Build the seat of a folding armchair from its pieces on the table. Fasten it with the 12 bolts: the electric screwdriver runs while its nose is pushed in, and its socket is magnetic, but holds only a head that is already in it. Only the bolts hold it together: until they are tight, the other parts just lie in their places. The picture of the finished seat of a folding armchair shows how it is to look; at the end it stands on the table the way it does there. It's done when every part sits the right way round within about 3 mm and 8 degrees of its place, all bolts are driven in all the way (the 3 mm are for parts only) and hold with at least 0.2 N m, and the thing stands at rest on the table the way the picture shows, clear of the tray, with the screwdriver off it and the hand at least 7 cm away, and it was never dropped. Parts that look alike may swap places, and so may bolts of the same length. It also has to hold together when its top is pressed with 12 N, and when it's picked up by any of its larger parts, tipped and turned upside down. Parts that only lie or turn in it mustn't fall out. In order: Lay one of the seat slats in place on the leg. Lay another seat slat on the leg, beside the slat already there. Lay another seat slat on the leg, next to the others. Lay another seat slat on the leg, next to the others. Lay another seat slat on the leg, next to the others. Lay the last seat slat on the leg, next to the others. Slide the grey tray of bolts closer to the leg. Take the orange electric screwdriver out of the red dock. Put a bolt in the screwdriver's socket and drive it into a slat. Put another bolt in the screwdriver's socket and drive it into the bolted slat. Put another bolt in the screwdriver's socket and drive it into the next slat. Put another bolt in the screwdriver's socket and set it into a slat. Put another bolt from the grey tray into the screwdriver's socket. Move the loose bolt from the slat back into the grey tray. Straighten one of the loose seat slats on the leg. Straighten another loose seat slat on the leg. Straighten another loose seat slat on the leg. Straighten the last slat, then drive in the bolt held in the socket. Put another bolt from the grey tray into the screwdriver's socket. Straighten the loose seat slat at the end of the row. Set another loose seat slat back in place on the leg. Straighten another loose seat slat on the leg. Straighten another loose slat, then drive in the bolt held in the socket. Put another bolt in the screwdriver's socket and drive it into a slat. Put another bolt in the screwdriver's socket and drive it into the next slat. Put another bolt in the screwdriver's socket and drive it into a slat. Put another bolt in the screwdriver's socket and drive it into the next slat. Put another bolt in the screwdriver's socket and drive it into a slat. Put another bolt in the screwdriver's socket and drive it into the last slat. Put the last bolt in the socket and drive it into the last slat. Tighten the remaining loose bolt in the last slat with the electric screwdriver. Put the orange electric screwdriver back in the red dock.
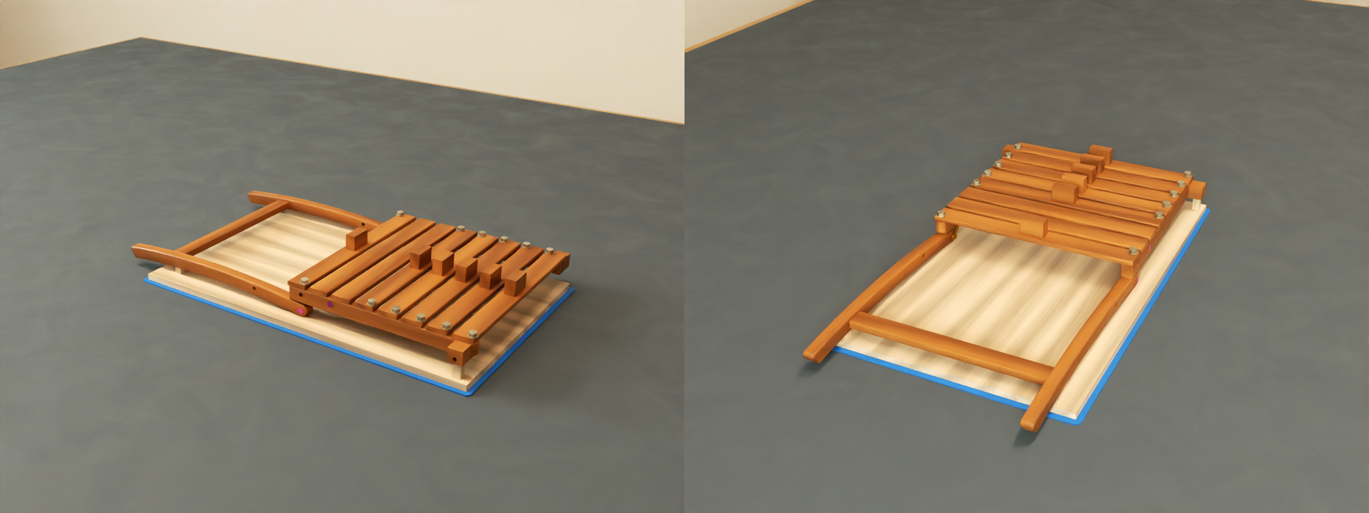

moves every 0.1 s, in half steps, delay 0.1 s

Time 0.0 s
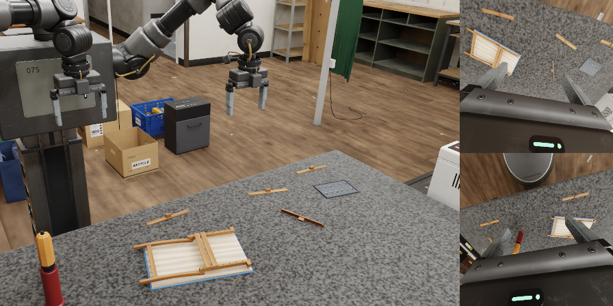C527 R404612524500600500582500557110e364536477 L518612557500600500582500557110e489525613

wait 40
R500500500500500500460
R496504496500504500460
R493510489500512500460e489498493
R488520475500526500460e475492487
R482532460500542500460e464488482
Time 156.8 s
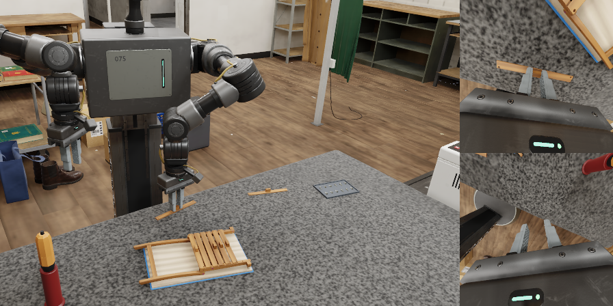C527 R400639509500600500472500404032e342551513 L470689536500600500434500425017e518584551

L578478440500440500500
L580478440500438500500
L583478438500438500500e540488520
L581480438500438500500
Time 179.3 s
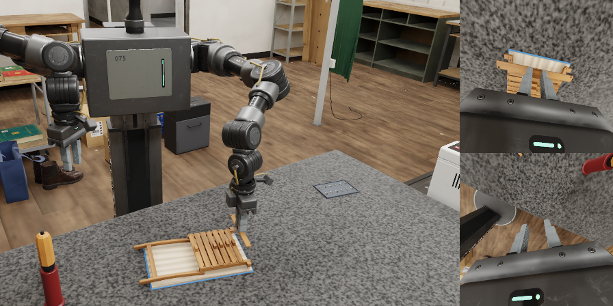C527 R400639508499600500472500404032e342551513 L517685506500600500529500404017e534588558

L500506496
hold
hold
hold
hold
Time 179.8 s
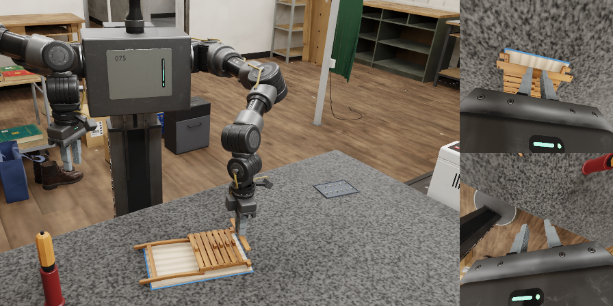C527 R400639509499600500472500404032e342551513 L517686505500600500529500404017e533589558

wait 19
L500508500
L500522500
L502532500
L502534498
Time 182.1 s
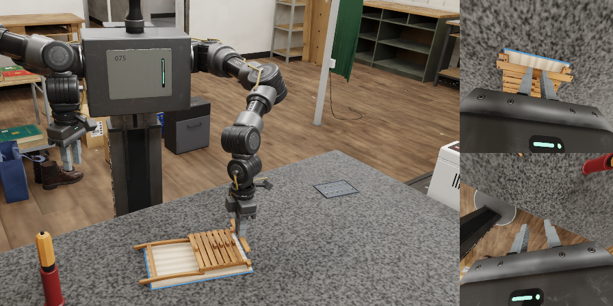C527 R400639509499600500472500404032e342551513 L517689505500600500529500404017e532592557

L500530498
L500524502
L500518504
L500514502
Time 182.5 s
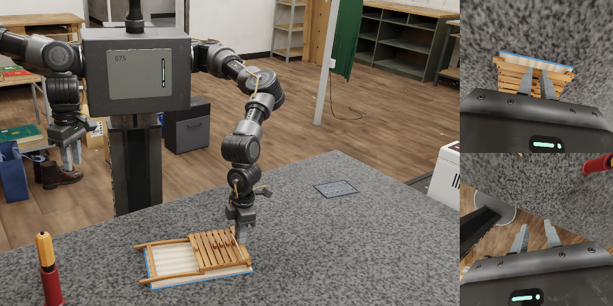C527 R400639508499600500472500404032e342551513 L517695505500600500529500404017e532596557

hold
hold
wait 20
L498504500500500500515
hold
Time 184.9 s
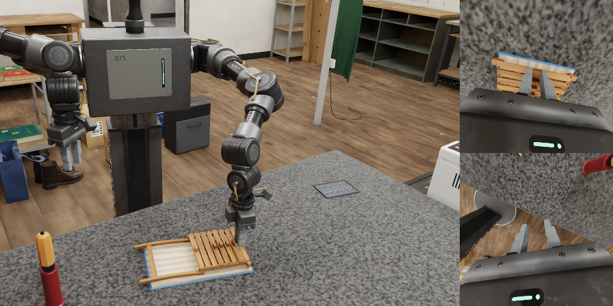C527 R400639509499600500472500404032e342551513 L517696505500600500529500404017e531596557

hold
hold
hold
L502490500
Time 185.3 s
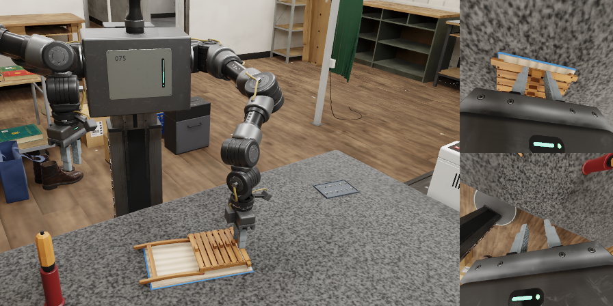C527 R400639508499600500472500404032e342551513 L517696505500600500529500404032e531596557

L502480502
L502470502
L500468502
L500474502
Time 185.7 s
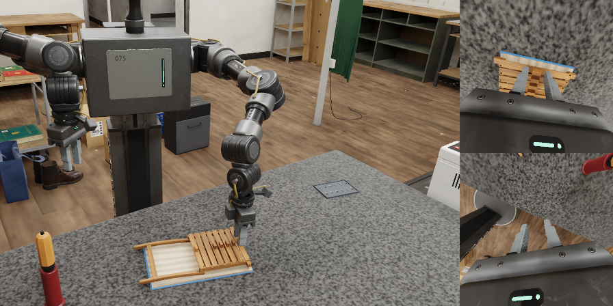C527 R400639508499600500472500404032e342551513 L517692505500600500529500404032e533593558

hold
hold
hold
hold
hold
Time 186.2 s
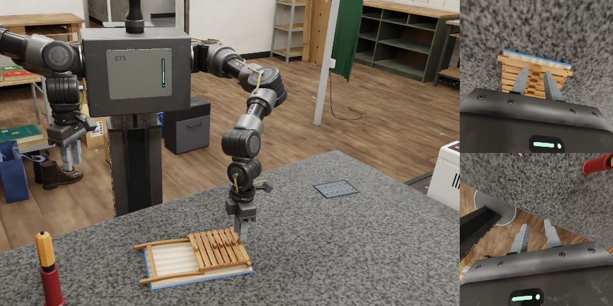C527 R400639509499600500472500404032e342551513 L517690505500600500529500404032e533592558

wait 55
L500498500
L506490503
L513480507500502502540
L530470519500502502540e530470519
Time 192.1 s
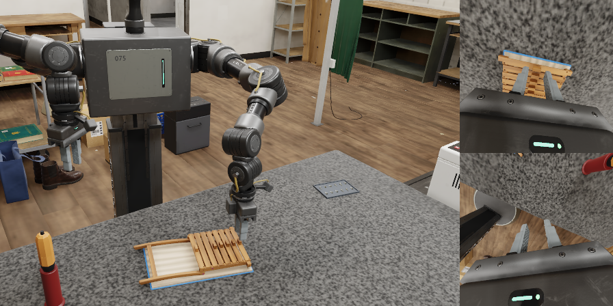C527 R400639508500600500472500404032e342551513 L518688506500600500529500404036e535591559

L545468535500500500540
L563480549500500500540
L576500560500502500540
L584504563500502500531
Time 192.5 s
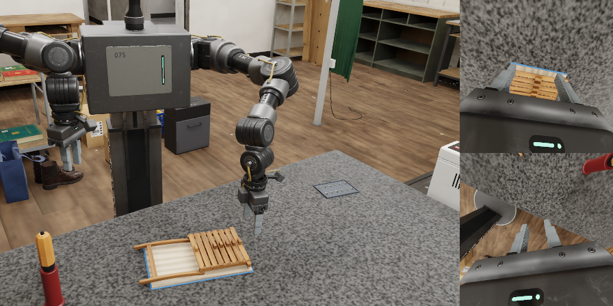C527 R400639509499600500472500404032e343550512 L530684515500600499528500404093e546586567

L584506565502502500500
L582504563502502500500e558490560
L582504561500502500500
L582502561500502500500
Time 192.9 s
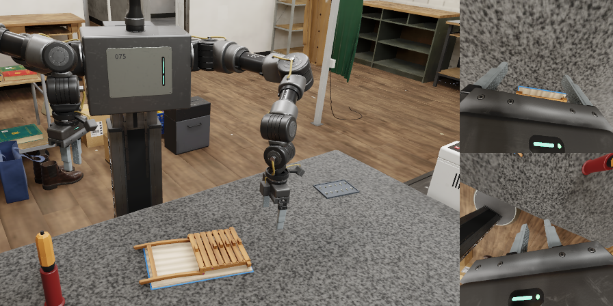C527 R400639509499600500472500404032e342551513 L546685527500600500526500404110e559585579

L583502559500502500500
L586510561
L587512559500502500500
L587510559
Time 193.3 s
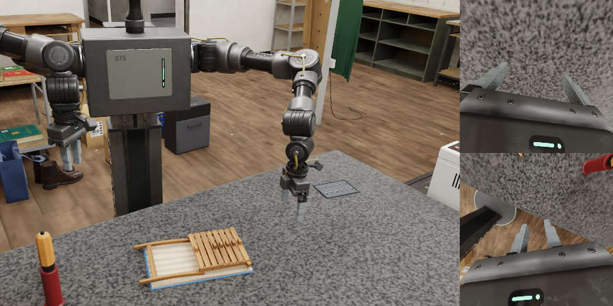C527 R400639509499600500472500404032e342551513 L563687539500600499525500403110e568585592

L586506561500502500500
L584506563
L586508565500502500500e530520563
L586506563
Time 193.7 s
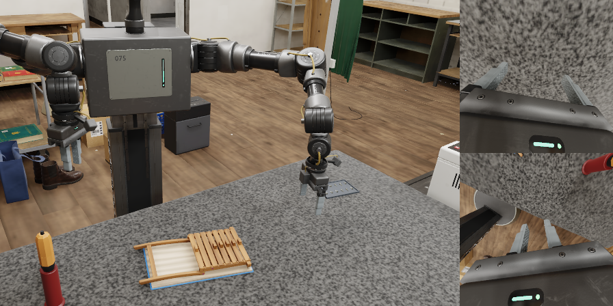C527 R400639509500600500472500404032e342551513 L578688550499600499524500403110e573586601

L588506565502502498500
L582506561
L571504553500502500500
L554504540e511516533
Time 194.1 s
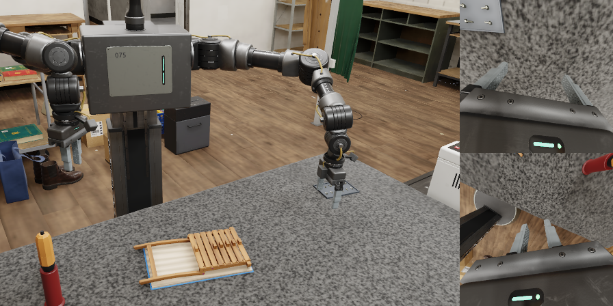C527 R400639509499600500472500404032e343550512 L597689564499600500522500403110e577589614

L536504526
L519502514
hold
hold
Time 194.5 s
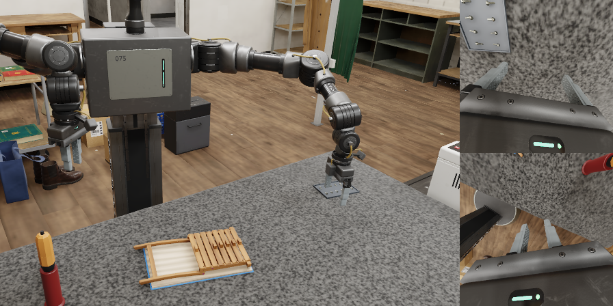C527 R400639509499600500472500404032e342551513 L602690568499600500522500402110e578591617

hold
hold
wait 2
R504500498 L501500506 B500500508
R520500498500496500500 L509500529500496500500 B500500525
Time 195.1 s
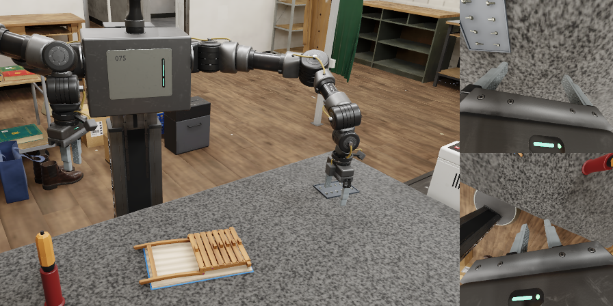C527 R400639508499600500472500404032e343551512 L602690568499600500522500403110e578591618

R545500496500490500500 L524500565500490500500 B500500542
R560498500500486500500 L530502585500488500500 B500500550
R554496503500488502500 L523504575498490500500 B500500548
R520498502500496500500 L505500531 B500500536
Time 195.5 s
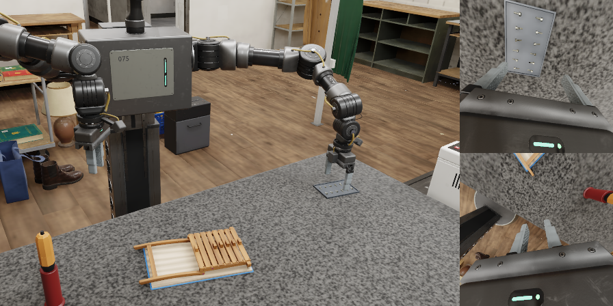C527 R425639507499600501491501400032e370551503 L611690604500600500540500408110e579591653

R478500496500504498500 L493494473500504500500 B500500518
R445502490500510498500 L484492424502510498500
R439504490500512498500e446496499 L483494410502512498500
R456502496500510500500 L489498435500510500500
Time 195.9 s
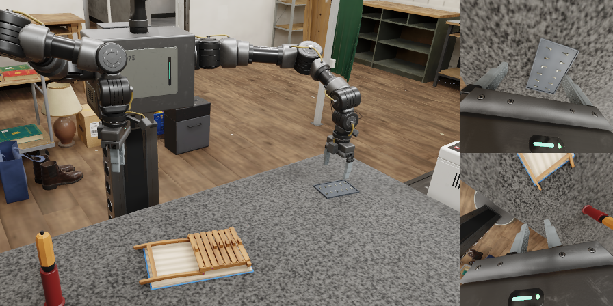C527 R427639507499600500493500400032e368551501 L612690607500600500542500409110e579591649

R482498502 L497504470
hold
R500498502 L500500498500500500500
hold
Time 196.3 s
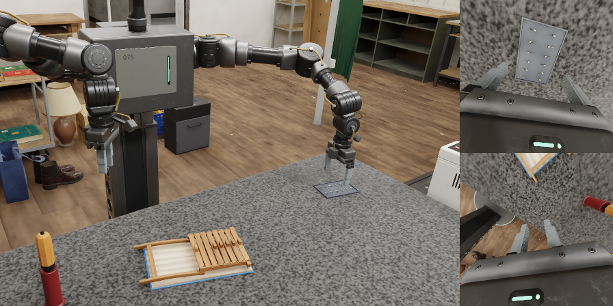C527 R423639507499600500489500401032e366551501 L611690601500600499539500408110e579591645

hold
R498500500
hold
hold
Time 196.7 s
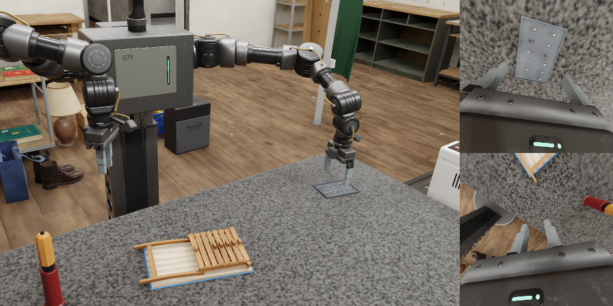C527 R422639507499600500489500401032e365551501 L610690601500600500539500408110e579591645

R500500500
hold
hold
hold
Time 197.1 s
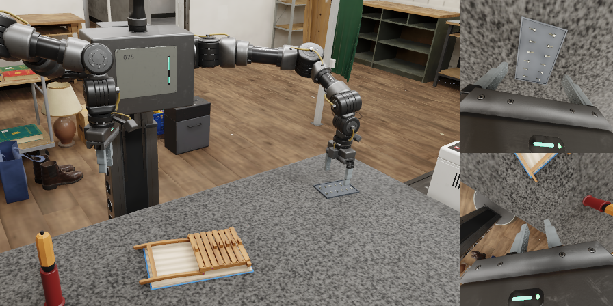C527 R423639507499600500489500401032e365551501 L610690601500600500539500408110e579591645

hold
hold
hold
hold
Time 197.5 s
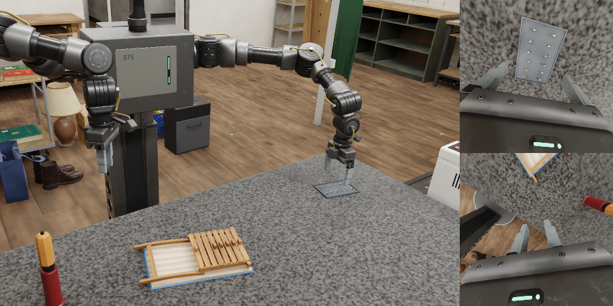C527 R423639507499600500489500401032e365551501 L610690601500600500539500408110e579591645

hold
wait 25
L502506502
L504516502
L510534505
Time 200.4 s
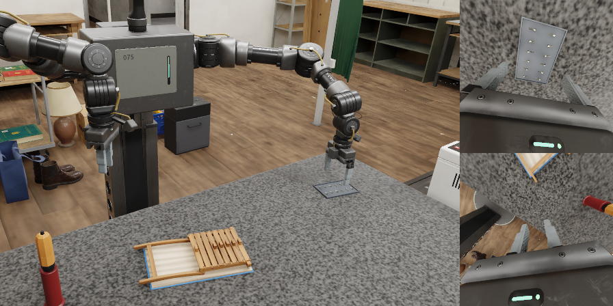C527 R423639507499600500489500401032e365551501 L611690601500600500539500408110e579592645

L513548507500502500500
L513546507
L510536505
L504526502
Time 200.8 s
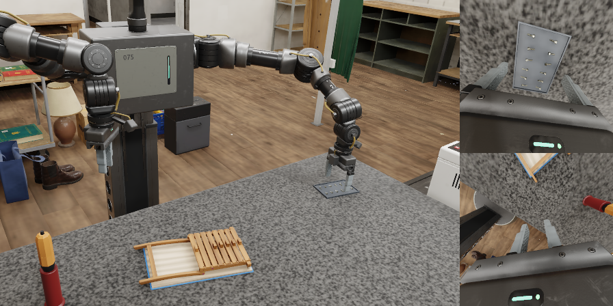C527 R423639507499600500489500401032e365551501 L613699602499600500538500408110e578597642

L500520502
L500512502
hold
hold
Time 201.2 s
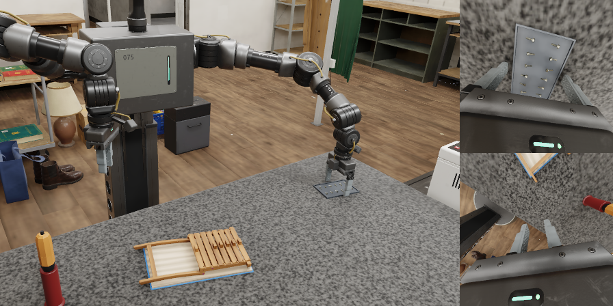C527 R423639507499600500489500401032e365551501 L613703603500600500538500408110e578599641

hold
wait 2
L500500500
L500504500
L498506500
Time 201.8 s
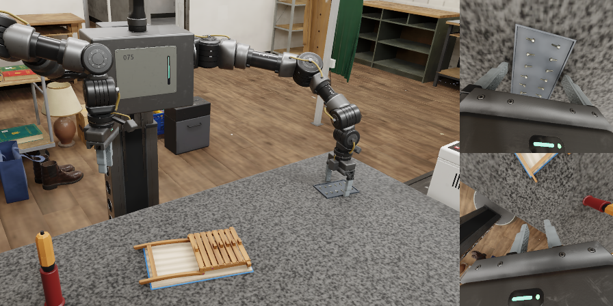C527 R423639507499600500489500401032e365551501 L613703603500600500538500408110e578599641

L498506500
L498506500
L500506498
L500506498
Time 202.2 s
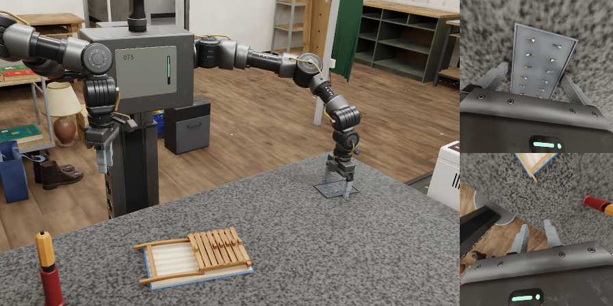C527 R423639507499600500489500401032e365551501 L613704603500600500538500408110e578600640

L500500500
hold
hold
hold
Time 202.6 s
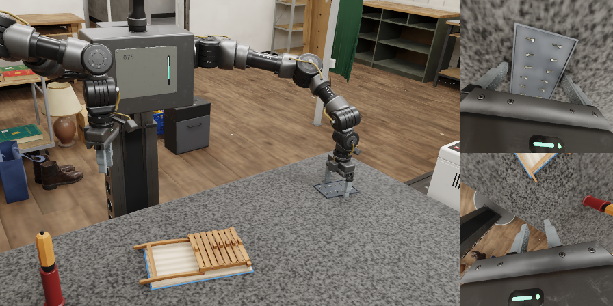C527 R423639507499600500489500401032e365551501 L613704602500600500538500408110e578600640

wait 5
L500498500500500500460
L500498500500500500460
L500498498500500500460
L500500500500500500460
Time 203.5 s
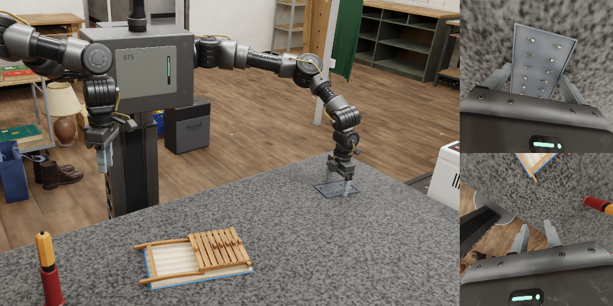C527 R423639507499600500489500401032e365551501 L613704602500600500538500408096e578600640

L500500500500500500490
L500500500500500500490
L500500500500500500490
hold
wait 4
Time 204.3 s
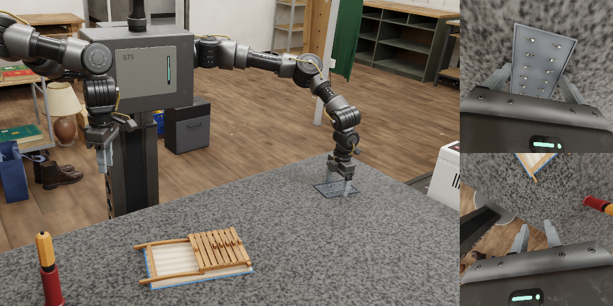C527 R423639507499600500489500401032e365551501 L613704603500600500538500408096e578600640

hold
hold
hold
hold
hold
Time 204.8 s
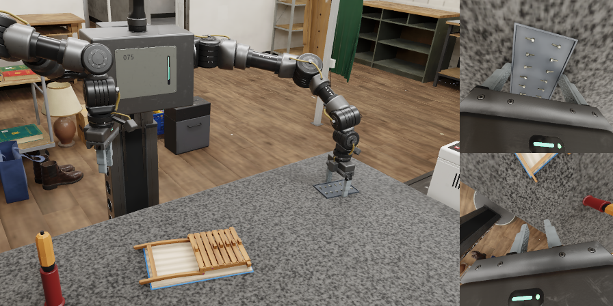C527 R423639507499600500489500401032e365551501 L613704603500600500538500408096e578600640

hold
L500498498
L500492500
L498486500
L492482501
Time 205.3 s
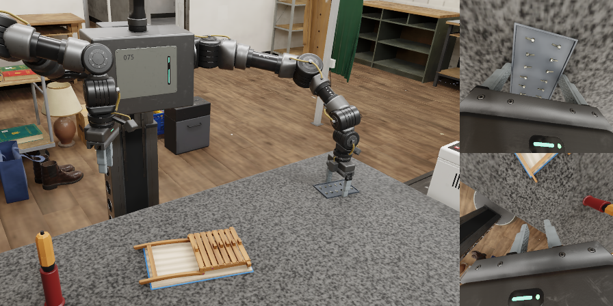C527 R423639507499600500489500401032e365551501 L613704603499600500538500408096e578599641

L481478504
L465476509
L451482511
L442488512
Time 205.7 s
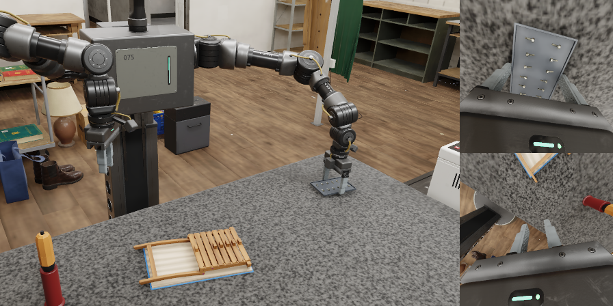C527 R423639507499600500489500401032e365551501 L607701604500600500538500408096e579597647

L440494512
L437494512
L437494512
L438494514
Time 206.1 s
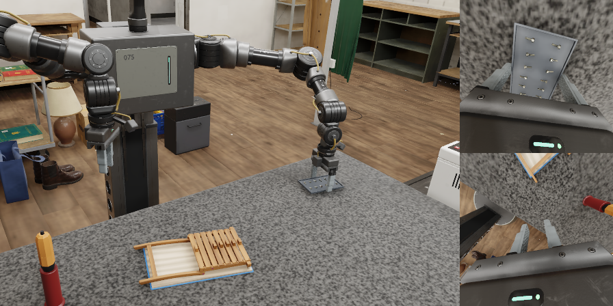C527 R423639507499600500489500401032e365551501 L595701606500600500538500408096e579596654

L440496514
L440494514
L438492514
L436494514
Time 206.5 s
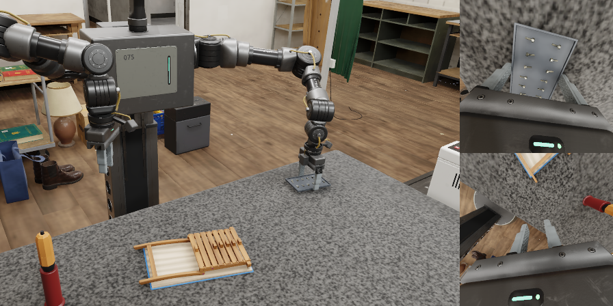C527 R423639507499600500489500401032e365551501 L585701609500600500538500408096e579596658

L436496514
L437494510e499498506
L439492510
L439492510
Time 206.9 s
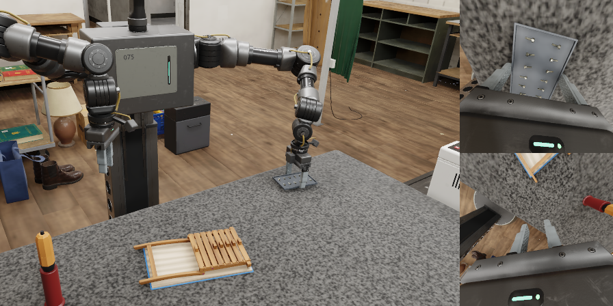C527 R423639507499600500489500401032e365551501 L571701611500600500538500408096e578596661

L443494510
L451496509
L465498507
L481502504
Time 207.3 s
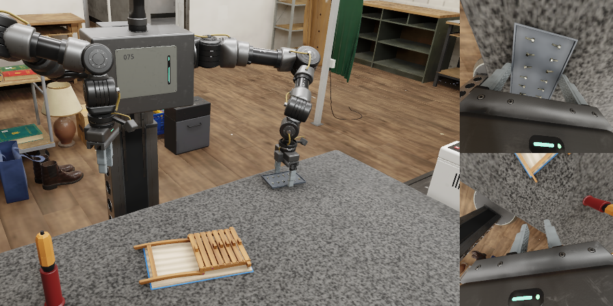C527 R423639507499600500489500401032e365551501 L562702613500600500538500408096e578597661

L492504501
L498504500
L498504500
L498502500
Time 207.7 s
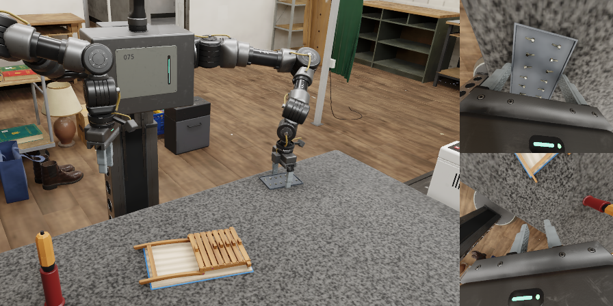C527 R423639507499600500489500401032e365551501 L561704613500600500538500408096e578599660

L498500502
hold
hold
hold
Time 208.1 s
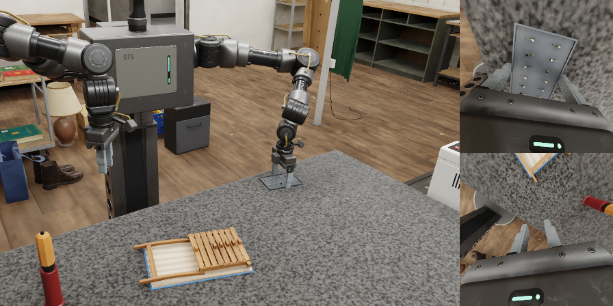C527 R423639507499600500489500401032e365551501 L561704613500600500538500408096e578599660

hold
hold
hold
L498504500500500500514
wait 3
